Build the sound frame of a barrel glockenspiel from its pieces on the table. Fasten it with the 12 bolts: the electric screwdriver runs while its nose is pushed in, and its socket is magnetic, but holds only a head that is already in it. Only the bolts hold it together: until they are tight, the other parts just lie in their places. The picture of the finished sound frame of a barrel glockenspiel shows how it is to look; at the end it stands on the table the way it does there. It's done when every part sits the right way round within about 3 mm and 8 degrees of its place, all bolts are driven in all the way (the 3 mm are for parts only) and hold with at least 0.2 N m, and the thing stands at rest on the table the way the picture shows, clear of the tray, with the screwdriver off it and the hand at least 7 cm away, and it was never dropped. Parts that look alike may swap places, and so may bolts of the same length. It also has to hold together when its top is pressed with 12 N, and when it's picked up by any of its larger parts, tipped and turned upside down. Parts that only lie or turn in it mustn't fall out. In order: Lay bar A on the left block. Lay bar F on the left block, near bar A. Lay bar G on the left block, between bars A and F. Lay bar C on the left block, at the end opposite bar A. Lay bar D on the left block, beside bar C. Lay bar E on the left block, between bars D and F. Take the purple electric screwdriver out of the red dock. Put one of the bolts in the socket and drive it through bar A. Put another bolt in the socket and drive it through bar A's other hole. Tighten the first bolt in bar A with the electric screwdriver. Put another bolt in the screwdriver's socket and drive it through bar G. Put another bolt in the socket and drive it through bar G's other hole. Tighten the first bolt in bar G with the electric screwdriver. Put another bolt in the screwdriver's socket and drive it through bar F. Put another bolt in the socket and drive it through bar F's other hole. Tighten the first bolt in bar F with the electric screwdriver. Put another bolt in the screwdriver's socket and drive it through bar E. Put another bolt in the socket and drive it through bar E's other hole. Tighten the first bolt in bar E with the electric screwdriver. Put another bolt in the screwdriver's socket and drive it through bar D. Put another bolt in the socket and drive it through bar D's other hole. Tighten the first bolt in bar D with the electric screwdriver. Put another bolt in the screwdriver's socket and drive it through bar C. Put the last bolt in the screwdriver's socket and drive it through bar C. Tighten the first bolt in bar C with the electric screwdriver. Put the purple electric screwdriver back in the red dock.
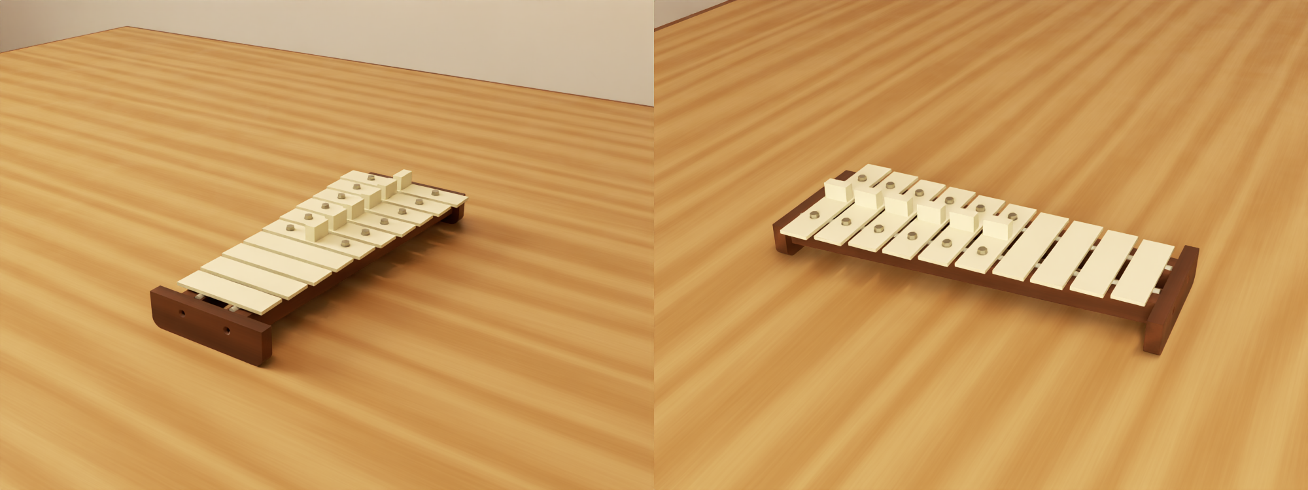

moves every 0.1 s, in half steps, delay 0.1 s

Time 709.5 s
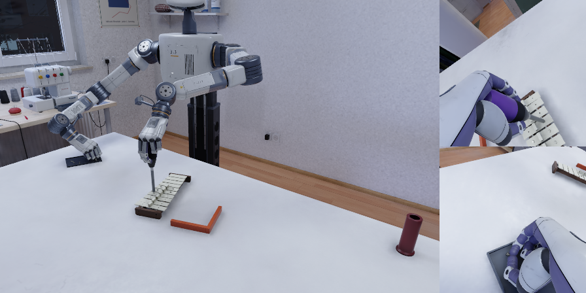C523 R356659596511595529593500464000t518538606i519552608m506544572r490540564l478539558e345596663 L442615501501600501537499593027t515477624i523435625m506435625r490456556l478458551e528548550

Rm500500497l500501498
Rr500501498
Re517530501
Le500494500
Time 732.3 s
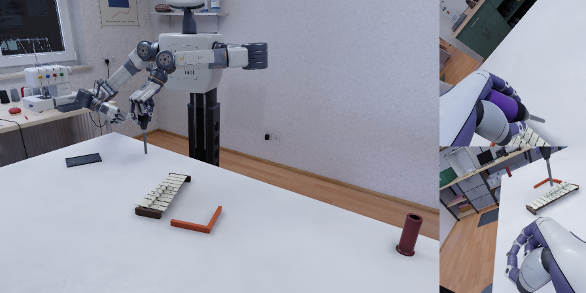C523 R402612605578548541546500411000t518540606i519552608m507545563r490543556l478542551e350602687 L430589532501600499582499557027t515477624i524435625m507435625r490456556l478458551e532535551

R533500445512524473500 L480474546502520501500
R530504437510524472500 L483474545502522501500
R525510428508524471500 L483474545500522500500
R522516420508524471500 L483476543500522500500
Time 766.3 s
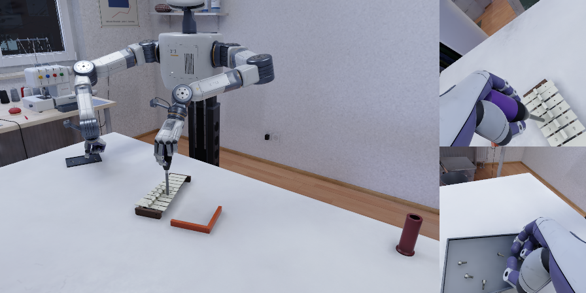C523 R352654590468595503510500600000t517536606i519558608m506544574r490540566l479539559e347566625 L455616498501600500538500593027t515477624i524435625m507435625r490456556l478458551e539548552

L499502497
L498502495
Li497516495
hold
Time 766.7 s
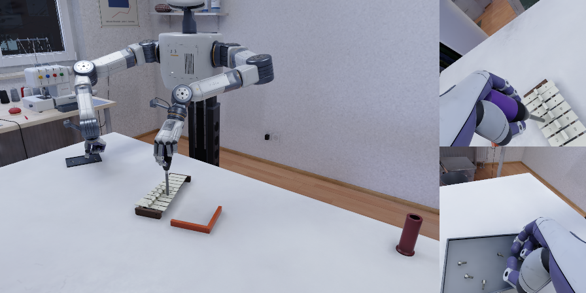C523 R352654590468595503510500600000t517536606i519558608m506544574r490540566l479539559e347566625 L455616497501600500538499593027t515477624i525435625m507435625r490456556l478458551e539548552

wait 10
L500504500
L498506499
L498510499
hold
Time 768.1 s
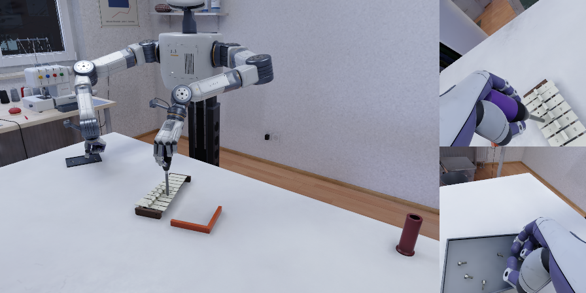C523 R352654590468595503510500600000t517536606i519558608m506544574r490540566l479539559e347566625 L455616497501600500538499593027t515477624i524435625m507435625r490456556l478458551e538548552

L501510498
hold
L500508500
hold
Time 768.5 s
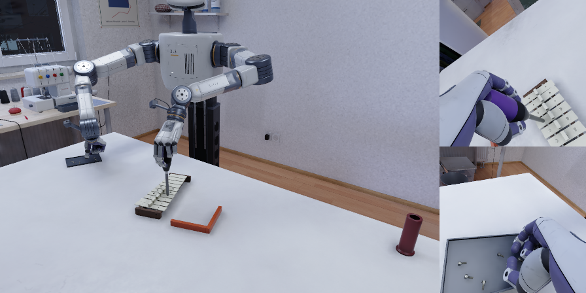C523 R352654590468595503510500600000t517536606i519558608m506544574r490540566l479539559e347566625 L455616497501600500538499593027t515477624i524435625m507435625r490456556l478458551e538548552

hold
hold
hold
hold
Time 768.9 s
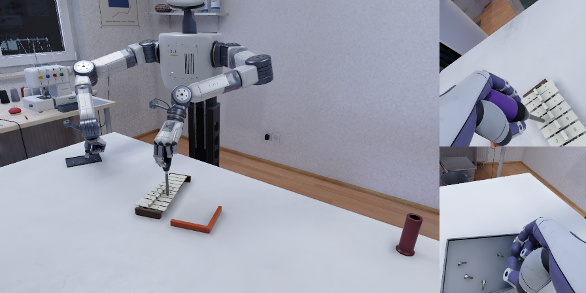C523 R352654590468595503510500600000t517536606i519558608m506544574r490540566l479539559e347566625 L455616497501600500538499593027t515477624i524435625m507435625r490456556l478458551e538548552

hold
L500508500
hold
hold
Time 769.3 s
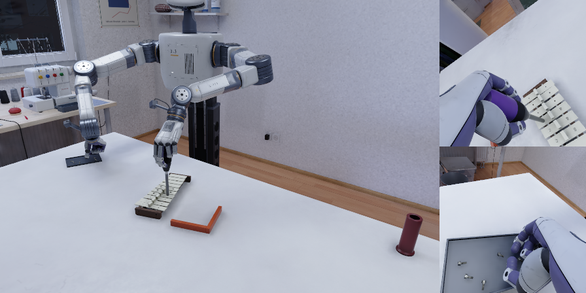C523 R352654590468595503510500600000t517536606i519558608m506544574r490540566l479539559e347566625 L455617497501600500538499593027t515477624i524435625m507435625r490456556l478458551e538549552

hold
hold
hold
hold
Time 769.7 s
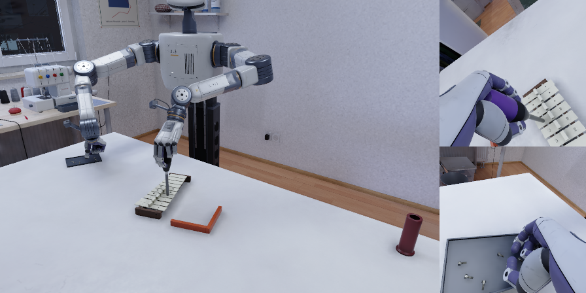C523 R352654590468595503510500600000t517536606i519558608m506544574r490540566l479539559e347566625 L455617497501600500538499593027t515477624i524435625m507435625r490456556l478458551e538549552

L500508500
hold
hold
hold
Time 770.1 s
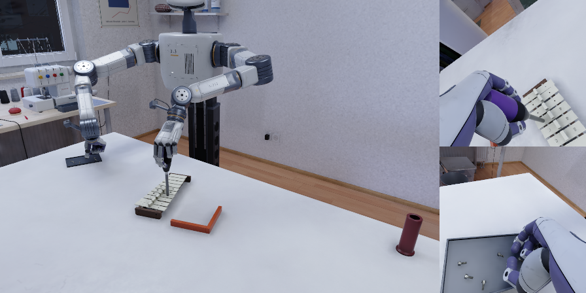C523 R352654590468595503510500600000t517536606i519558608m506544574r490540566l479539559e347566625 L455617497501600500538499593027t515477624i524435625m507435625r490456556l478458551e538549552

hold
L500508500
hold
hold
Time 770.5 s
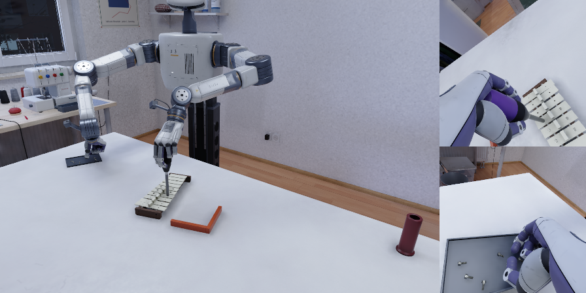C523 R352654590468595503510500600000t517536606i519558608m506544574r490540566l479539559e347566625 L455617497501600500538499593027t515477624i524435625m507435625r490456556l478458551e538549552

hold
L498508499
Lt497465487m500511495
L497508501m499513495
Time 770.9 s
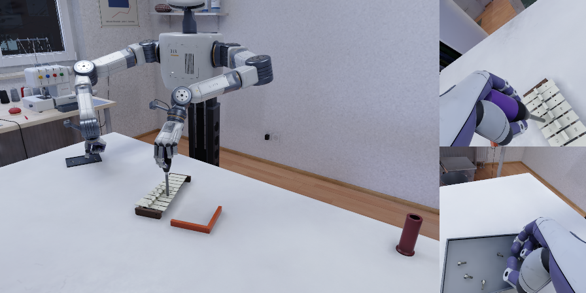C523 R352654590468595503510500600000t517536606i519558608m506544574r490540566l479539559e347566625 L455617497502600500537499593027t517477624i524435625m506436625r490456556l478458551e538549552

hold
Lt501465487
Lm500513494
hold
hold
Lt501465487
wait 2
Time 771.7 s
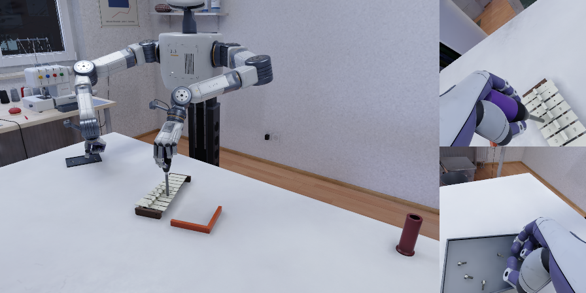C523 R352654590468595503510500600000t517536606i519558608m506544574r490540566l479539559e347566625 L455617497501600500538499593027t516477624i524435625m505436625r490456556l478458551e538549552

Lt501465487
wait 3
Lt501465487
hold
Lt500465487
hold
hold
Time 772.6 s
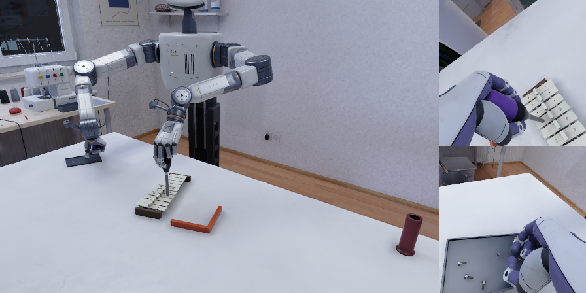C523 R352654590468595503510500600000t517536606i519558608m506544574r490540566l479539559e347566625 L455617497501600500538499593027t515477624i524435625m505436625r490456556l478458551e538549552

hold
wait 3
L503506499500496500500
L502502501500494500500
L500498500500492500500
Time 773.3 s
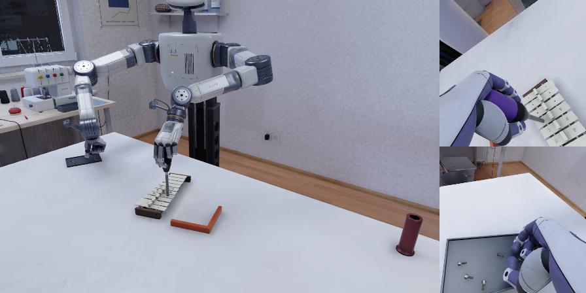C523 R352654590468595503510500600000t517536606i519558608m506544574r490540566l479539559e347566625 L455617497501600500535499594027t515477624i524435625m505435625r490456556l478458551e538549552

L501496498500492500500i497516494
L499498497500502500500
L498498499500512500500
L500496500500506500500
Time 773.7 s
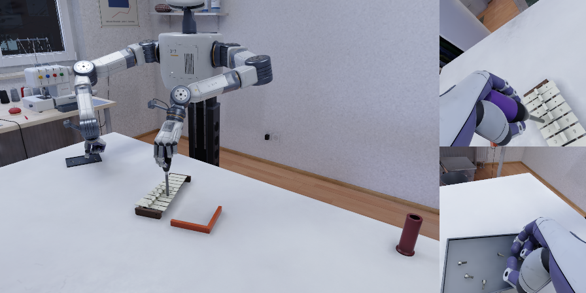C523 R352654590468595503510500600000t517536606i519558608m506544574r490540566l479539559e347566625 L455617497501600501536499593027t514477624i524435625m505435625r490456556l478458551e538549552

L500496500500490500500
L500496500498496499500
L500494500498512499500
L502494501500508500500
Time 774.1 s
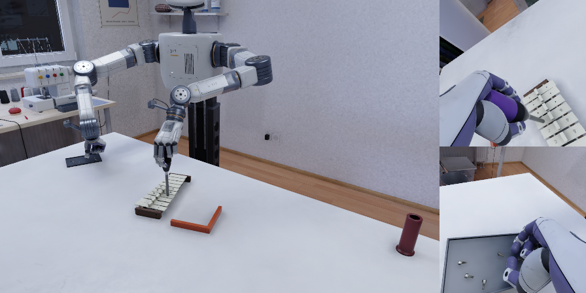C523 R352654590468595503510500600000t517536606i519558608m506544574r490540566l479539559e347566625 L455617497501600500537499593027t514477624i524435625m505435625r490456556l478458551e538549552

L502494501500490500500
L500492500498494499500
L498492499498510499500
L500492500500506500500e502490501
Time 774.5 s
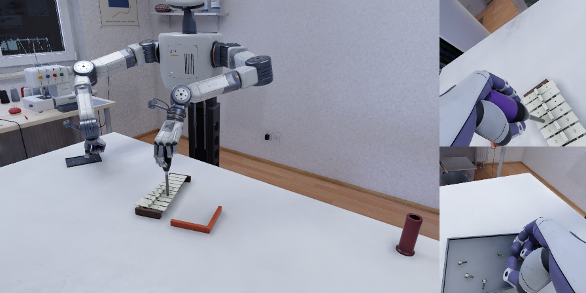C523 R352654589468595503510500600000t517536606i519558608m506544574r490540566l479539559e347566625 L455616497501600500537499593027t514478624i524435625m505435625r490456556l478458551e538549552

L502494501500492500500
L501498503
L500498500499504497500
L498494499500508500500
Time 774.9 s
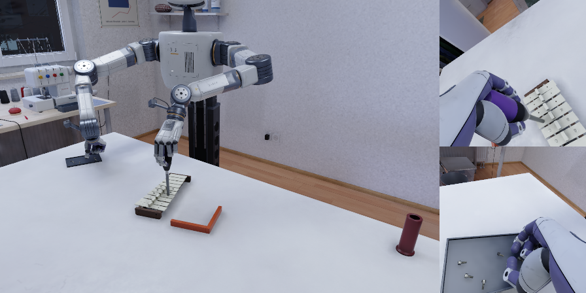C523 R352654589468595503510500600000t517536606i519558608m506544574r490540566l479539559e348565625 L455616497502600500536499593027t514477624i524435625m505435625r490456556l478458551e538548552

hold
hold
hold
hold
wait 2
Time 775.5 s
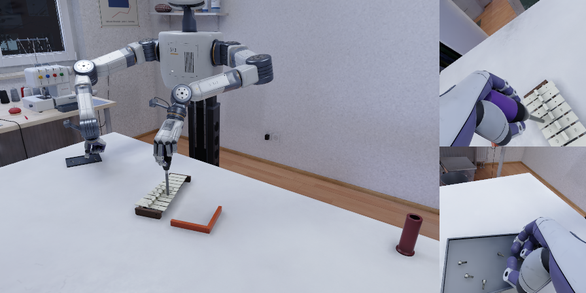C523 R352654590468595503510500600000t517536606i519558608m506544574r490540566l479539559e348565625 L455615497501600501537499593027t514477624i524435625m505435625r490456556l478458551e538548552

L499492502
L497484501
L489478504
L477478507
L467482510
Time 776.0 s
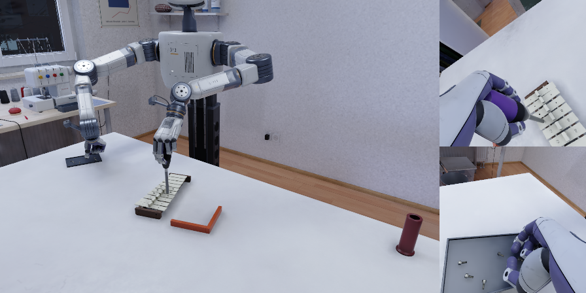C523 R352654590468595503510500600000t517536606i519558608m506544574r490540566l479539559e348565625 L453613497501600501537499593027t514477624i524435625m505435625r490456556l478458551e537547552

L463486510501500498500
L466492509
L468496508
L474498508
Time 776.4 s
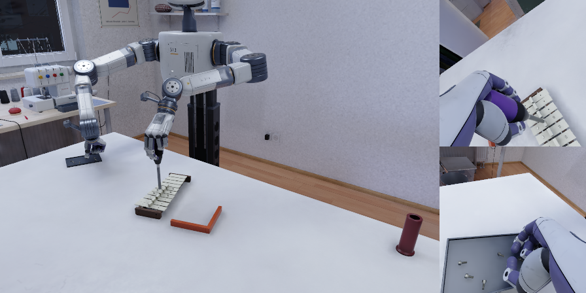C523 R352654590468595503510500600000t517536606i519558608m506544574r490540566l479539559e348565625 L446611499502600501537498593027t514477624i524435625m505435625r490456556l478458551e531547550

L480500506
L487502505
L492504503
hold
